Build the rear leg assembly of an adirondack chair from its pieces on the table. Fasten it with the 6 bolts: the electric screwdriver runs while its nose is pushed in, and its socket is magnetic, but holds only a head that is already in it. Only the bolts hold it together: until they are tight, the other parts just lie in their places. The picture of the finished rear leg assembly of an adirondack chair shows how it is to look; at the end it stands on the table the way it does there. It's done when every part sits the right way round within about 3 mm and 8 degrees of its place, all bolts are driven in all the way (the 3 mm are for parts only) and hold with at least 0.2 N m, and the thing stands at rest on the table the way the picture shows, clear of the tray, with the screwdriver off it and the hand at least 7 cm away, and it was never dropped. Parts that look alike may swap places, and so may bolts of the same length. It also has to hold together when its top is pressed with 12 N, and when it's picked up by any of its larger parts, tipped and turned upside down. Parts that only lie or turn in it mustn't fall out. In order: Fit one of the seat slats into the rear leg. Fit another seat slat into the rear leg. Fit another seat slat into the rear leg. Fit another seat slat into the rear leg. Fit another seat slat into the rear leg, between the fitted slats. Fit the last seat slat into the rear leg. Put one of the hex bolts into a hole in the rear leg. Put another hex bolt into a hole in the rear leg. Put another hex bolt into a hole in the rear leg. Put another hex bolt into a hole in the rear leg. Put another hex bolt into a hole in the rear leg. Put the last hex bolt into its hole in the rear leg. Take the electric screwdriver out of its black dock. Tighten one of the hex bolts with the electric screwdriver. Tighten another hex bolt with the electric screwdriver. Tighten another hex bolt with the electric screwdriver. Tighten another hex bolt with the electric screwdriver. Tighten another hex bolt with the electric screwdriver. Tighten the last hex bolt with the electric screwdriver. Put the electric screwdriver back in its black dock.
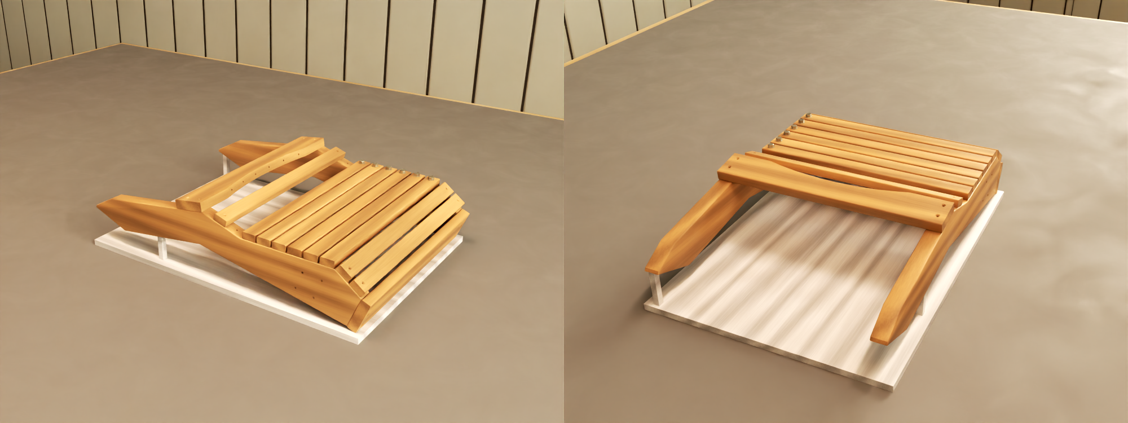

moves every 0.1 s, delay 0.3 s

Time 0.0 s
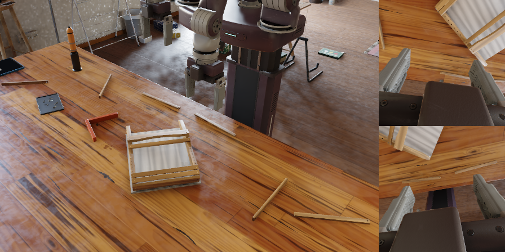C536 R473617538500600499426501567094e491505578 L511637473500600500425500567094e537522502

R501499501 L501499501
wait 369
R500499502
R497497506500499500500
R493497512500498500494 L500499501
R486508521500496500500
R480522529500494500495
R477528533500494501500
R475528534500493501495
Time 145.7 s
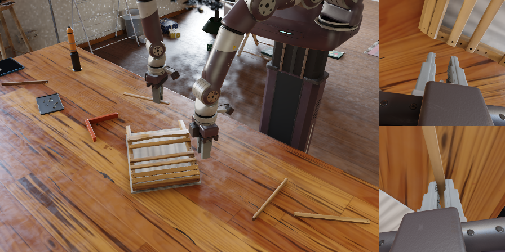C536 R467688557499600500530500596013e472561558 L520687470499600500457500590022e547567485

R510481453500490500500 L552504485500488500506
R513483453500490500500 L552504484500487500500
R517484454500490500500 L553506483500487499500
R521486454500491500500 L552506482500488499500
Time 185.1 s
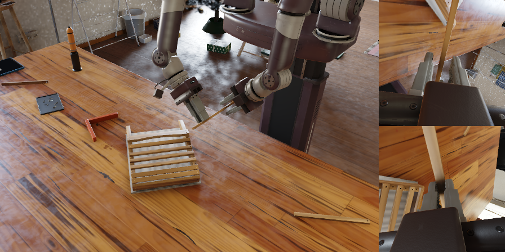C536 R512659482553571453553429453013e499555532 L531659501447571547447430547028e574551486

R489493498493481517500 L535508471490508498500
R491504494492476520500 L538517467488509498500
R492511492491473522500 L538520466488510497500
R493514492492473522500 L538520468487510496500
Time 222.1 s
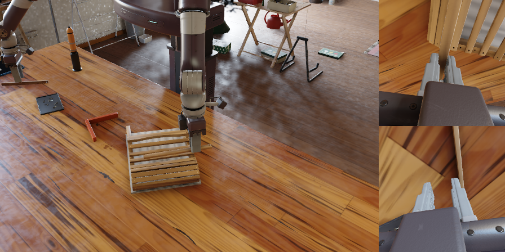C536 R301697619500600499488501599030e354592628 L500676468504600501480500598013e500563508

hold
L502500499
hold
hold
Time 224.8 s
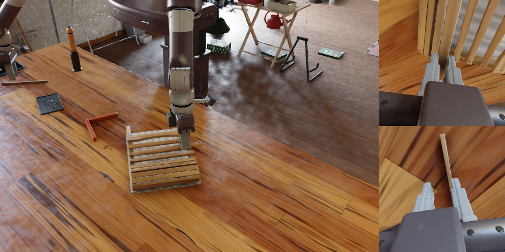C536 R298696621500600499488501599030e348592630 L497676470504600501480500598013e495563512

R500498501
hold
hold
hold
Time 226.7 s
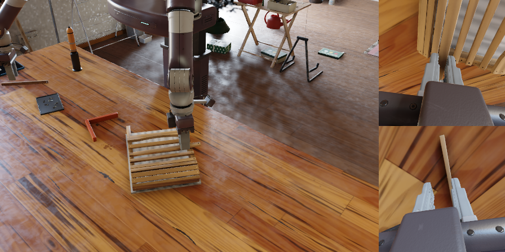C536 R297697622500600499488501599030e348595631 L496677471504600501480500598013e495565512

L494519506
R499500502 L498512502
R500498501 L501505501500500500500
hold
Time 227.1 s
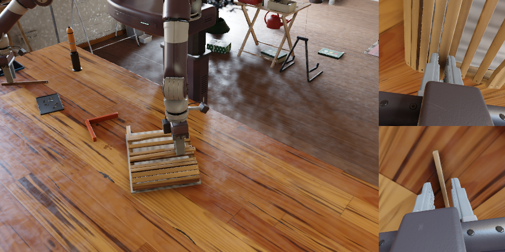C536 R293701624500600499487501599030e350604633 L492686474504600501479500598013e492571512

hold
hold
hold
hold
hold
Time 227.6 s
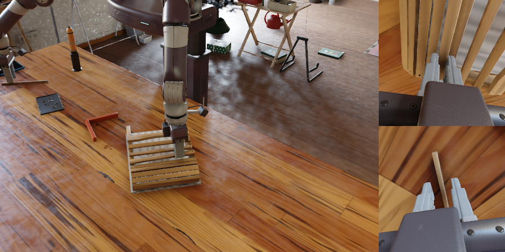C536 R293701624499600499487501599030e350604633 L492688474504600501479500598013e492572512

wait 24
L501500501
L501502500499500500500
L502505499497501500500
L502505499
L502504501
L501503501
hold
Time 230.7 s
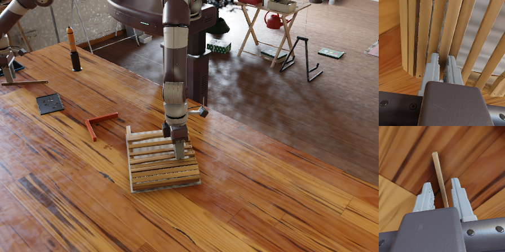C536 R293701624499600499487501599030e350604633 L493689474504600498480502598013e492573512

hold
hold
hold
hold
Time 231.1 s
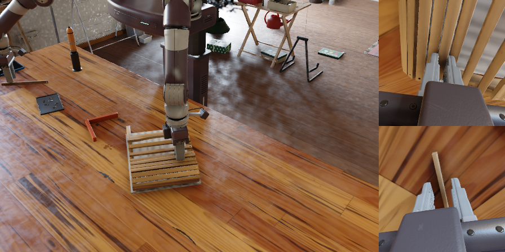C536 R293701624499600499487501599030e350604633 L493690474504600498480503598013e493574512

L501500501500500500515
L501500501500500500504
hold
hold
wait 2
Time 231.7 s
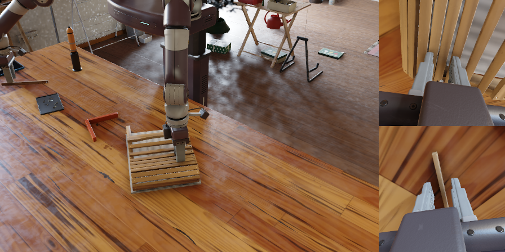C536 R293701624499600499487501599030e350604633 L493690474504600498480503598017e493574512

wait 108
R502501500
R504507499
R505510499
R504510500
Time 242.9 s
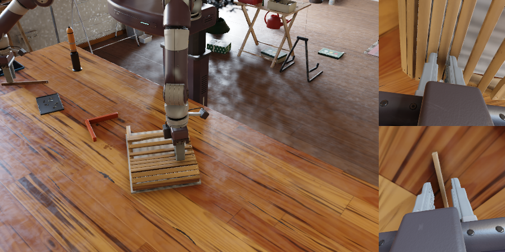C536 R293701624499600499487501599030e350605633 L493690474504600498480503598017e493574512

R502506501
R502503501
hold
hold
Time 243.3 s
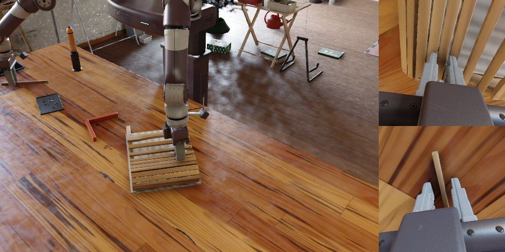C536 R294706624499600499487501599030e351610633 L493690474504600498480503598017e493574512

R501498500500500500470
hold
hold
hold
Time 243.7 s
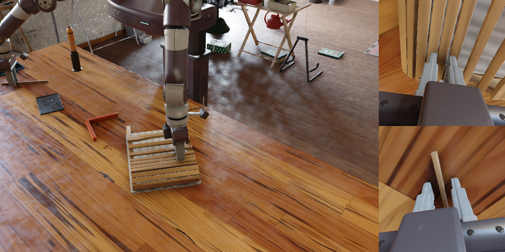C536 R294706624499600499487501599028e352610633 L493690474504600498480503598017e493574512

R501499501
hold
hold
hold
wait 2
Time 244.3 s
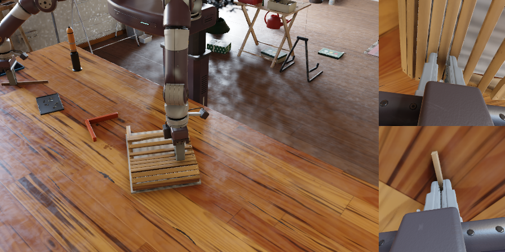C536 R294706624499600499487501599006e352610633 L493690474504600498480503598017e493574512

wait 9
R502496499499501500500 L499497501500498501500
R506489497499503500500 L495491503502495504500
R514483493498508498500 L489486507503488505504
R528480486497516495500 L482486512504478505500
R538480480496522493500 L474486518506469505500
R542480476496525492500 L467486521508463505500
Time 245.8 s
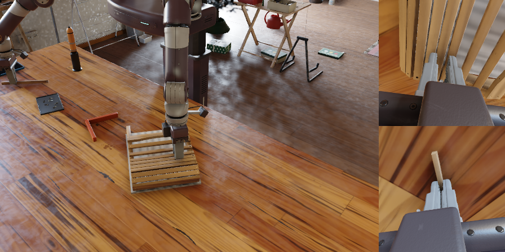C536 R296702622500600498493502600006e349600632 L490687475500600500471499596020e493571512

R543479474496527491500 L463485523509459504500
R543477475496527490500 L464485523510459503500
R544477476497526489500 L465485524511459503500
R545479476498526488500 L465484525512459502500
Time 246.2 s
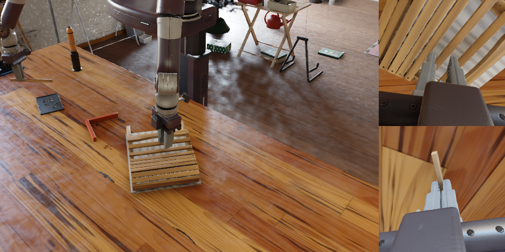C536 R313694613508599491529507595006e349581627 L477682484491599508428488568021e487565514

R545481477498526488500 L465485524513459501504
R545480477499526488500 L464486523515460500500
R544479477500525487500 L464486522515461499500
R544478477501526486500 L463486523516460499500
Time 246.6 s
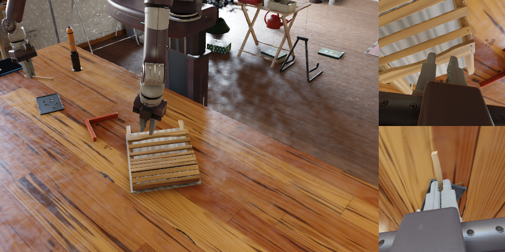C536 R333684601518597482568501574006e353568622 L460675495481597517402480504021e480559517

R544479478503526485500 L463486523517461498500
R545480478505526484500 L464485522518461497500
R546480477507525483500 L464485521518462496500
R546478477509525482500 L463484522519462495500
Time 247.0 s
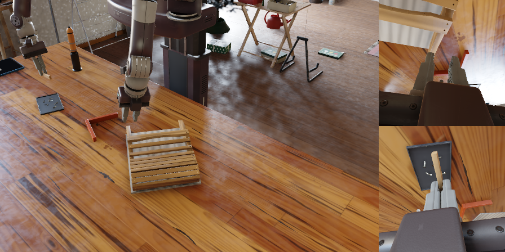C536 R350677593527593477587486547006e359559617 L446670503473593525413488452025e473555520

R545478476511525481500 L463484523521463494500
R545479476512524481500 L463485523522464493505
R545480476511523483500 L465486521522465493503
R546480474509523485500 L466486520523465492500
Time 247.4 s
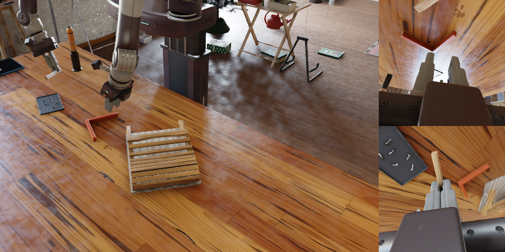C536 R369668583541588476591460509006e365552609 L430663512465588532452513413025e466552523

R546480474506523486500 L466485521523466491500
R543478474503523487500 L465485523524466490500
R540479474500522489500 L466485523525468490500
R539484475498520490500 L468485522524471490500
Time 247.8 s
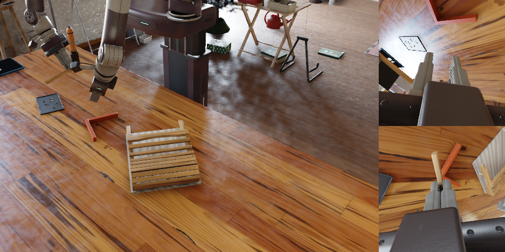C536 R388660572551581472577442473006e374547601 L415658521457581540503546411028e459550525

R536493477497516491500 L471490521521475491505
R528506481497511494500 L474500520516482493500
R519514486498506497500 L479507517510489496500
R510514491 L486509513
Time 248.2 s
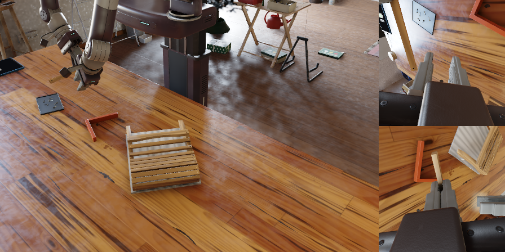C536 R404654562552574457557432453006e383544597 L401653530450573546545567441028e452550529

R505510495 L492507508501498500505
hold
R501500500499501500500 L501500502500500501497
hold
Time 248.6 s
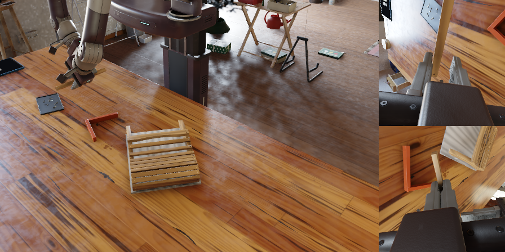C536 R410660557552571453553430452006e385550592 L394656535448571548553570453033e447554531

hold
L500499500
hold
hold
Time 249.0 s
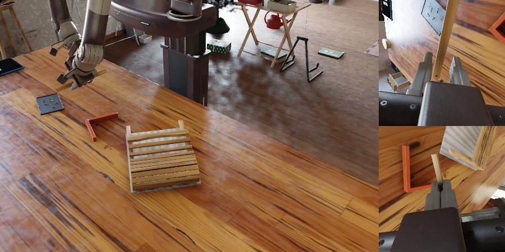C536 R410660557551571452552430452006e385550592 L394656535448571548553571453030e447554531

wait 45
L499500503
L496504506499501501500
L494507508499502501500
L494507507
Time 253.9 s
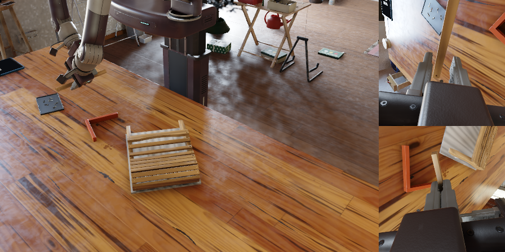C536 R410660557551571452552430452006e385550592 L394656535448571548553571453030e447554531

L496505505
hold
hold
hold
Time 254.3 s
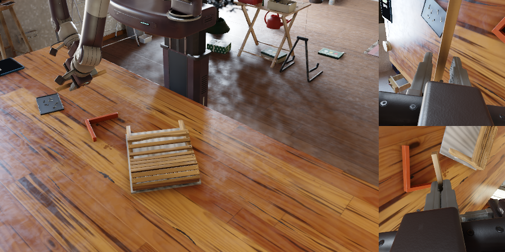C536 R410660557551571452552430452006e385550592 L392659538448571548551571451030e445557532

L501499500500500500470
hold
hold
hold
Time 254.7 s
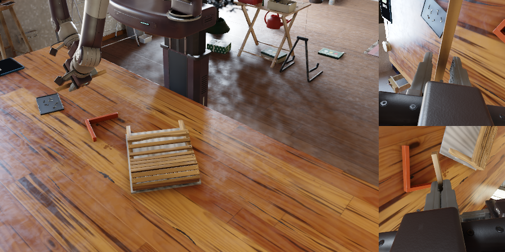C536 R410660557551571452552430452006e385550592 L392659538448571548551571451030e445557532

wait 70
R501500501500500500522
hold
L500499501
hold
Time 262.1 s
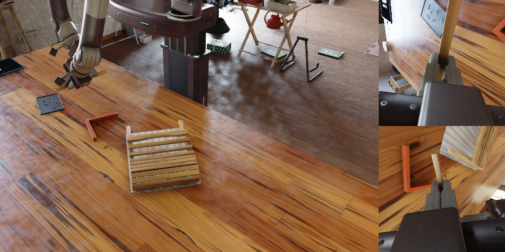C536 R410660557552571452552430452006e385550592 L392660538448571548551571451013e445557532

R498495503 L502496500
R493489508 L505491497
R488488513499493504500 L512485493497504502500
R485493516498482510500 L519481489491510504500
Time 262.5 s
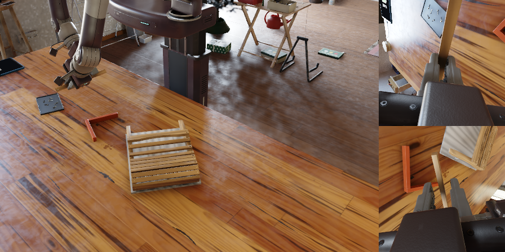C536 R409659558552571452552430452028e385550593 L392659538448571548551571451013e445557532

R485499515496472514500 L526487485486516507500
R488506514495465516500 L531498483481522509500
R489510513494460516500 L534507482478527510500
R490510511492458515500 L534509480477529510500
